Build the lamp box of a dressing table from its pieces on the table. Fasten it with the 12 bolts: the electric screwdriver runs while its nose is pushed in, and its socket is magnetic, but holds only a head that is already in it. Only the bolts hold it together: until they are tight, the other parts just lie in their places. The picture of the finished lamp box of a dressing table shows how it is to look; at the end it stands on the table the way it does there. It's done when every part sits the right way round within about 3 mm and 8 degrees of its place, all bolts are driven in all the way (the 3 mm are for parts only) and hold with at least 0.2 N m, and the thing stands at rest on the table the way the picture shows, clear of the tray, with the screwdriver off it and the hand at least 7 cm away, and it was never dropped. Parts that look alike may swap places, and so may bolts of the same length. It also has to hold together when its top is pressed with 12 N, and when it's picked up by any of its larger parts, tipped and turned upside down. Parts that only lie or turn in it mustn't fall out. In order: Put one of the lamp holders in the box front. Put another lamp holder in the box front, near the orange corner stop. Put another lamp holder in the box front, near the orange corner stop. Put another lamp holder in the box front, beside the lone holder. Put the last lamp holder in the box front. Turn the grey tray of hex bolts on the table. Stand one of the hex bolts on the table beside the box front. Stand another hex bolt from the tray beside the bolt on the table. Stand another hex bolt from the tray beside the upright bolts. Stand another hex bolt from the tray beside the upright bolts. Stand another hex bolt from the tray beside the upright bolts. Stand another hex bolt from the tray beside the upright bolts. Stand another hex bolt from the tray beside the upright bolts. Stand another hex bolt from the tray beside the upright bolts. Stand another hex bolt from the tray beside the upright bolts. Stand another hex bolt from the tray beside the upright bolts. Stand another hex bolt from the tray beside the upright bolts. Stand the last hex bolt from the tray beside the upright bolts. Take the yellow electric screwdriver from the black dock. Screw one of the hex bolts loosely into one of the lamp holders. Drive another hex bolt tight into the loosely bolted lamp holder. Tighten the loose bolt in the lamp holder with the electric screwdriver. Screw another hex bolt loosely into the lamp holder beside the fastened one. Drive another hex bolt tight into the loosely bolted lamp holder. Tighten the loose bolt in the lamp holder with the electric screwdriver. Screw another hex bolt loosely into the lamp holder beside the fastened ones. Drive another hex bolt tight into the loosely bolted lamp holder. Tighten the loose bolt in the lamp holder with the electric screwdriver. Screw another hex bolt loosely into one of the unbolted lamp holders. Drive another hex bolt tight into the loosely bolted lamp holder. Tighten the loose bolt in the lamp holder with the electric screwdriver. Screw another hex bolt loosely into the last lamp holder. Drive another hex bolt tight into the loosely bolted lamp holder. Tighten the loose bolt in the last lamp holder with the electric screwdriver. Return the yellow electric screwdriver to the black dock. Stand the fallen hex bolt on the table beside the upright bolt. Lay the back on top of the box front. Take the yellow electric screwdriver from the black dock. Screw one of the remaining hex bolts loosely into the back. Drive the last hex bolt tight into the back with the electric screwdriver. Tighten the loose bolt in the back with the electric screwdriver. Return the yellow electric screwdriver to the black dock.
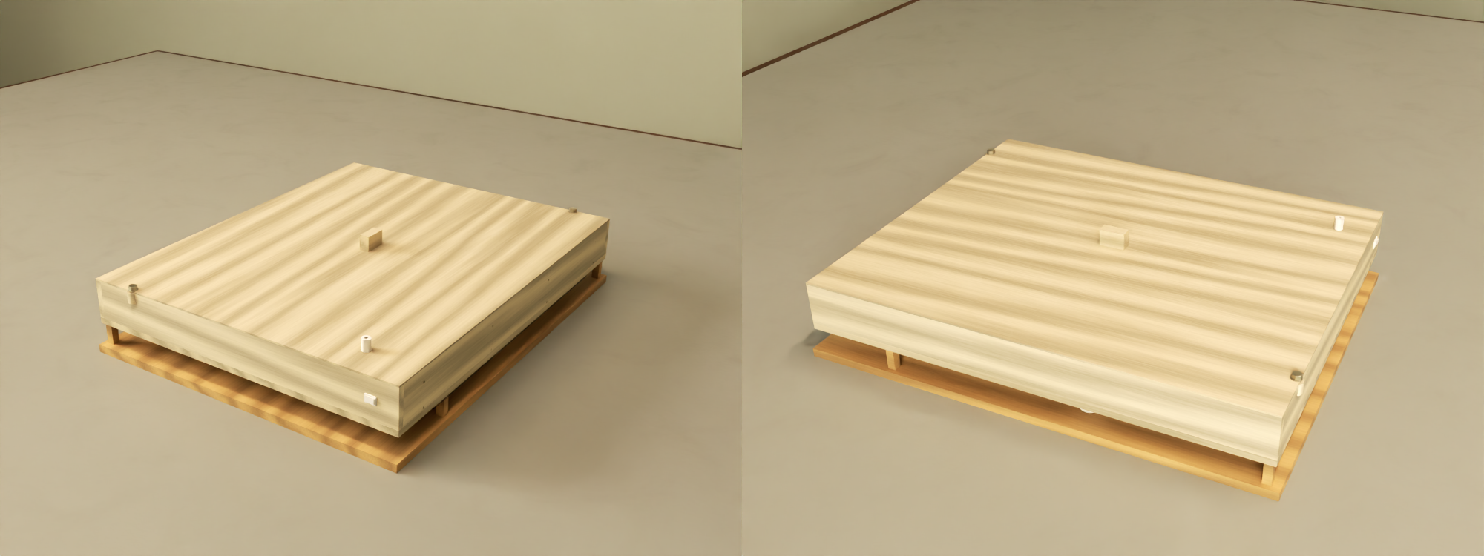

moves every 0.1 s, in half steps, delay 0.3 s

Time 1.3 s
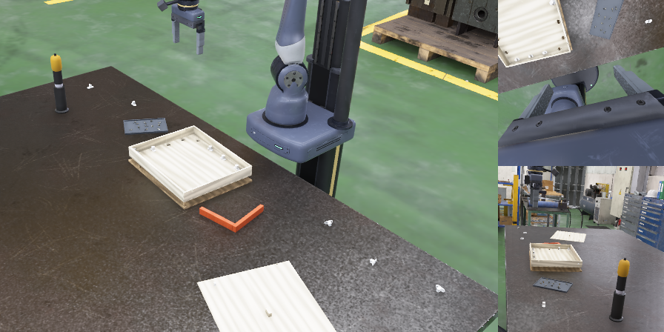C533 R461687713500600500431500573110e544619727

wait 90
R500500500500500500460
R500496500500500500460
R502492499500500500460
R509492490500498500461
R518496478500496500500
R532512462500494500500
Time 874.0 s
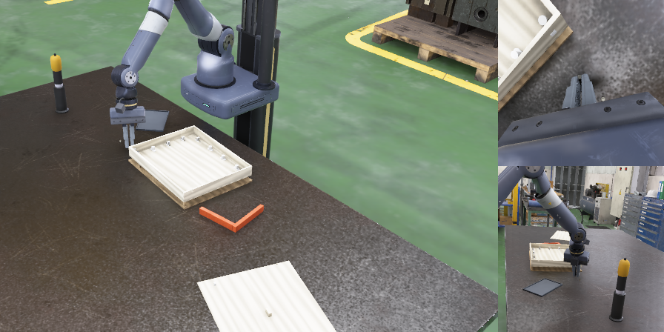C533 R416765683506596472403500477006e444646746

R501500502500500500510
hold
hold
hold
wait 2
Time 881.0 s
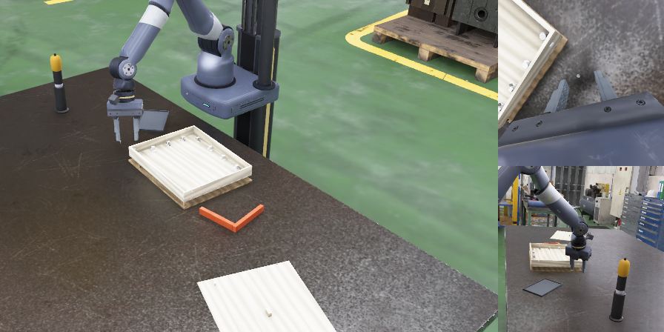C533 R414758683506595470400505496052e445643749

R479476493503558480500
R477476492503556480500
R477478492503554480500
R479478493503556480500
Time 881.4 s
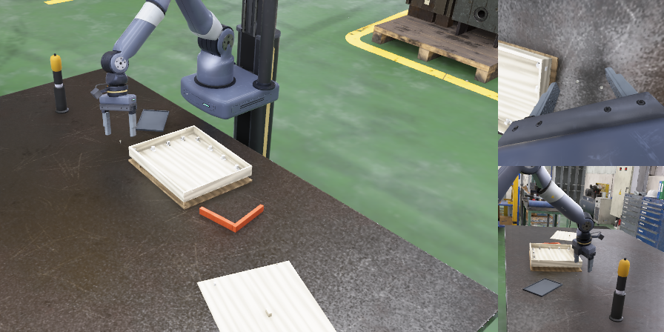C533 R409752681507595470410519539088e444643751

R479478493503556480500
R477478492505556481500
R477480492505556479500
R479480493503556478500
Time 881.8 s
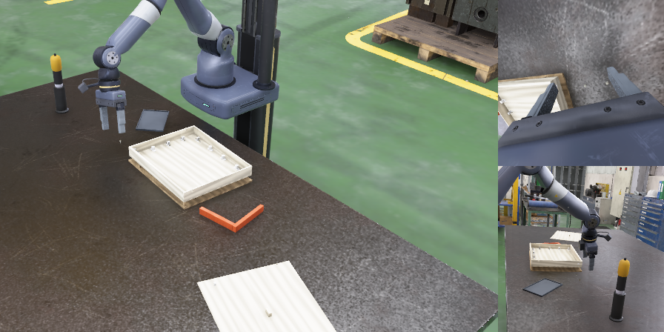C533 R404748679509594468438530573090e442643751

R479478493503556478500
R479478493505556479500
R479478493505554481500
R477478492505556481500
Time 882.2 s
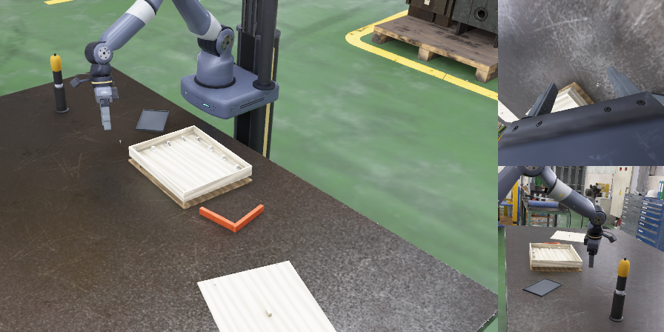C533 R399743677510594468479534592090e440644751

R477478492505556479500
R479480493505554479500
R479478493505556479500
R477478492505556479500
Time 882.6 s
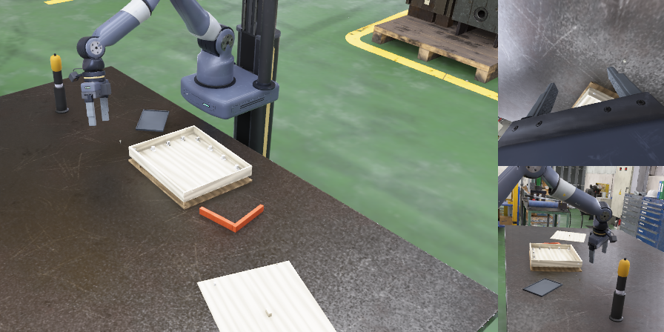C533 R394739675511594467524530592090e438646751

R477480492505554479500
R477482492506556477500
R479484493505554479500
R481488493507550481500
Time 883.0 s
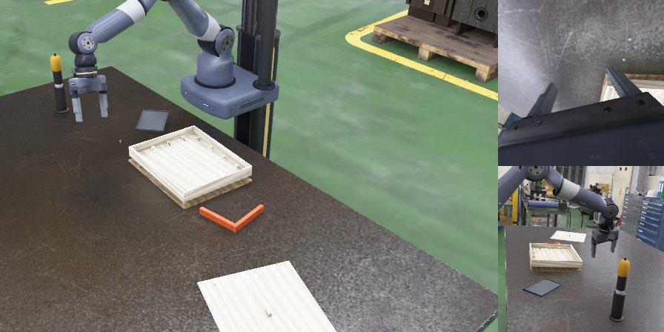C533 R389734673512593466564519574090e436648751

R485494494506540483500
R490500498503526488500
R496500499501512494500
R500500502
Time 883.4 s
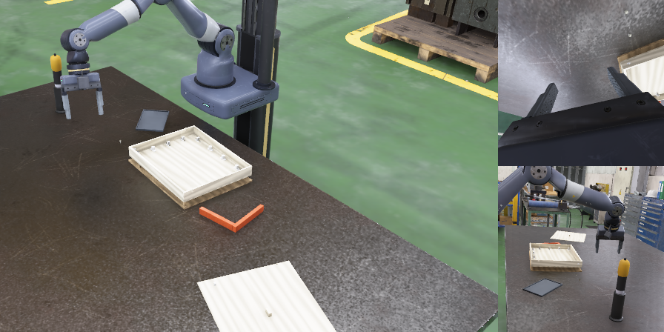C533 R385732671513593466589504545090e433651750

hold
hold
hold
hold
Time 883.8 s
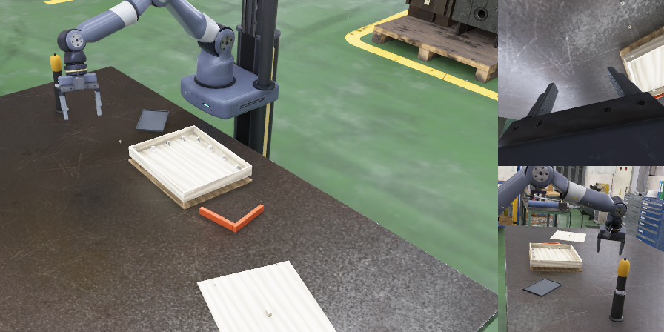C533 R383732671514593466593499537090e432653749

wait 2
B500501500
B500505500
B500511500
B500517500
B500523500
B500528500
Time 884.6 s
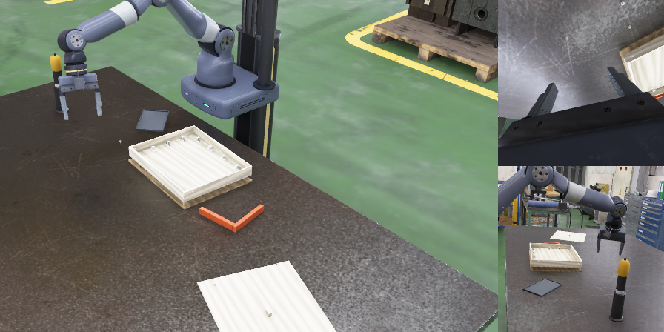C533 R384732670514593465593499537090e432653748

B500534500
B500539500
B499545500
B499549500
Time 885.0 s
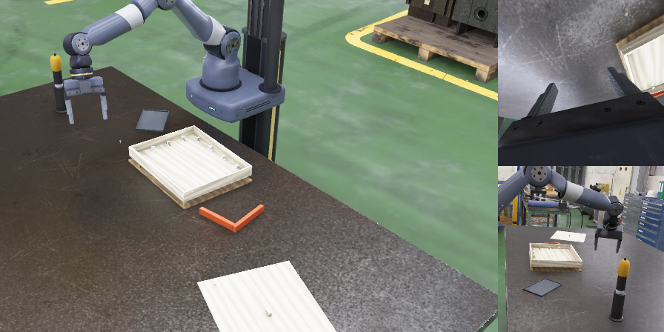C533 R391732663514593465593499537090e439653741

B500553500
B500557500
B500562500
B500565500
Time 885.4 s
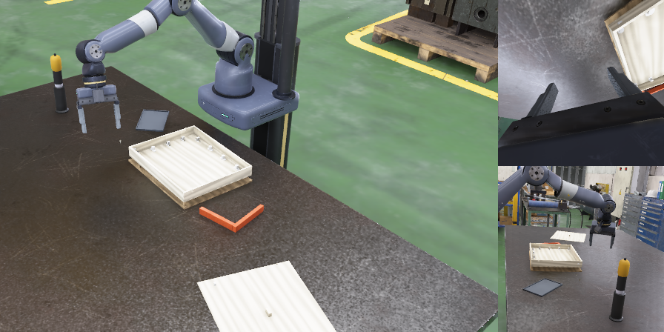C533 R404732650514593465593499537090e452653727

B500568500
B499569500
B499571500
B500572501
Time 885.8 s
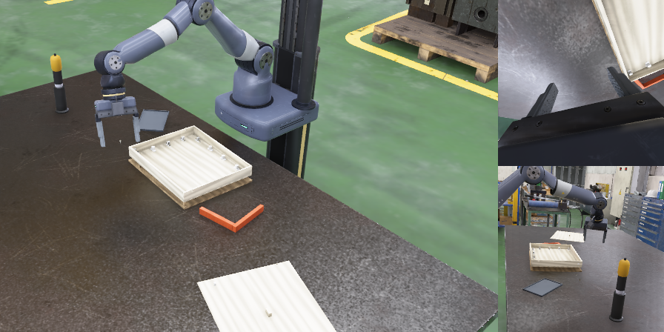C533 R422732630514593465593499537090e470653708

B500573501
B500572500
B499573500
B499571500
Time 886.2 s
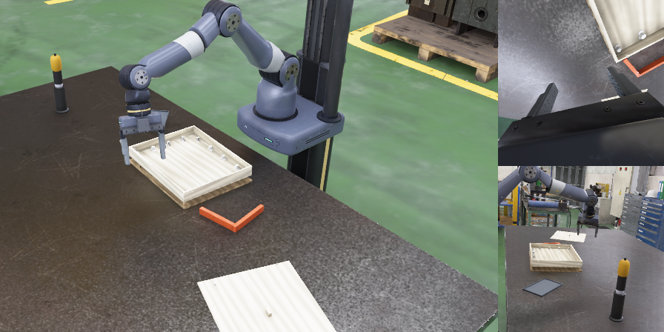C533 R444732607514593466593499537090e492653686

B500570500
B500570500
B500567500
B500565500
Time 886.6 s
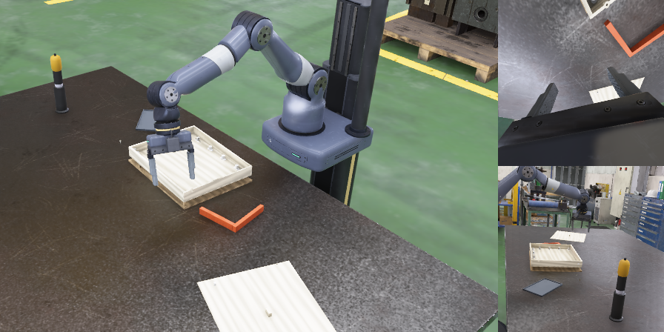C533 R466732584514593466593499537090e513653663

B500561500
B499557500
B499552500
B500549500
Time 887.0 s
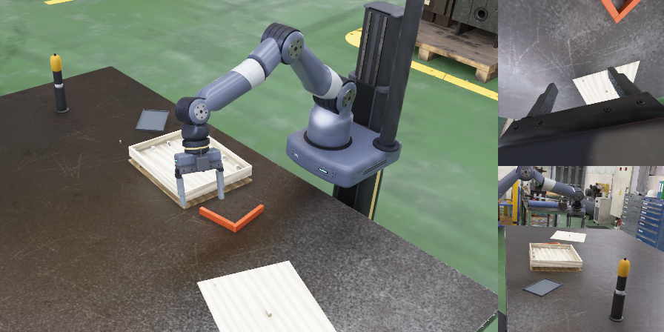C533 R486732563514593466593499537090e534653641

B500544500
B500539500
B500534500
B500529500
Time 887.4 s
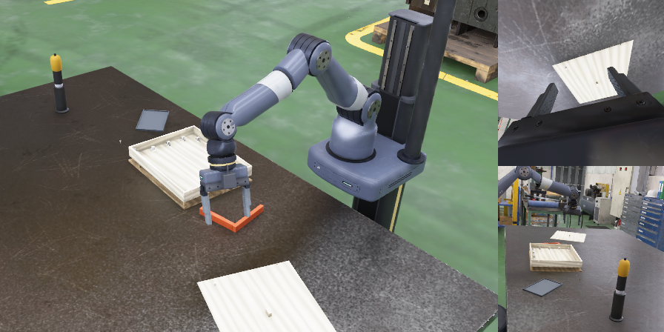C533 R502732546514593466593499537090e550653624

B500523500
B500516500
B500510500
hold
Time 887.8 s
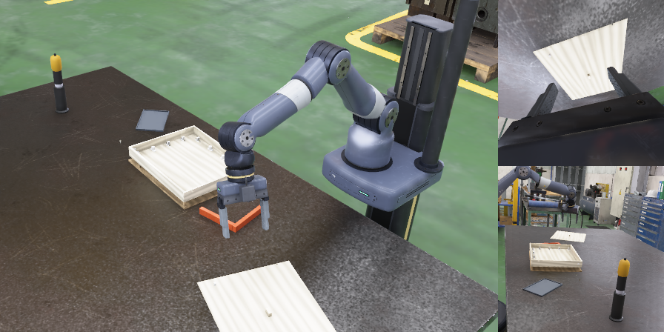C533 R512732535514593466593499537090e560653613

hold
hold
hold
hold
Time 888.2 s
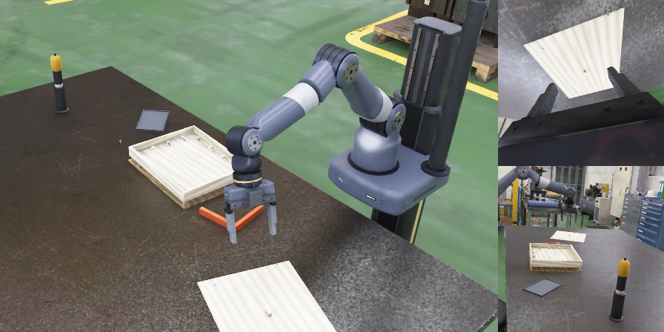C533 R516732531514593466593499537090e564653609

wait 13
R501498502500500500460
R502500500500500500460
R502500499500500500460
R503506495500500500460
R507512489500500500460
